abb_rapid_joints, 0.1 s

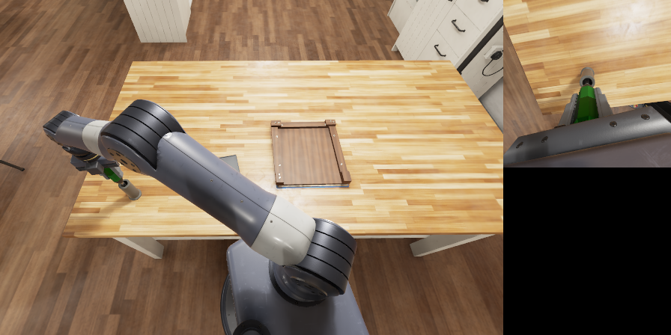R joints -51 69 41 0 70 54, 463 495 923, 0 1 -100, -6 -100 -1, 30. Torso joints 571. Base. Camera 8 141 1580, 50 -11 -86, -22 -98 0
MoveAbsJ [-50.8,68.6,40.7,-0.1,70.1,54.4], vmax, fine, tool0;
g_MoveTo 29.6;
Set_torso [570.6];
Set_base [0.0,0.0,0.0];

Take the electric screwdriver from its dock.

MoveAbsJ [-50.8,65.9,39.6,-0.1,73.9,54.4], vmax, fine, tool0;
g_MoveTo 0.0;
Set_base [0.0,0.1,0.0];
